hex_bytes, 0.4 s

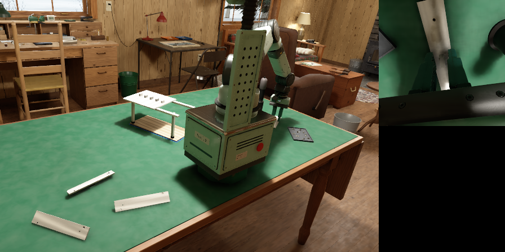R 519 604 1468, 0 100 0, -90 0 44, 22. Camera 1392, 3 42 90, 100 -8 0

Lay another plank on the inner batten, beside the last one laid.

8037FB856800800800C48
